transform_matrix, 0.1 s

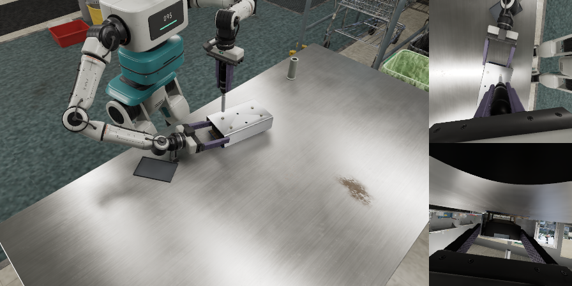R 461 -100 811, 42 89 -18, -90 43 0, 108. L 445 -48 998, 0 0 -100, -100 5 0, 30. Base. Camera 1008 -952 1745, -39 59 -70, 83 56 1
right matrix: -0.074 -0.903 0.422 0.461 -0.159 0.429 0.889 -0.100 -0.985 -0.002 -0.175 0.811; gripper: 0.108
left matrix: -0.049 -0.999 0.004 0.445 -0.999 0.049 0.000 -0.048 -0.001 -0.004 -1.000 0.998; gripper: 0.030
base: 0.000 0.000 0.000

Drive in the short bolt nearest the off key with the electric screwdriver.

right matrix: -0.074 -0.903 0.423 0.461 -0.160 0.429 0.889 -0.100 -0.984 -0.002 -0.176 0.811; gripper: 0.098
left matrix: -0.049 -0.999 0.003 0.445 -0.999 0.049 0.001 -0.048 -0.001 -0.003 -1.000 0.999; gripper: 0.014
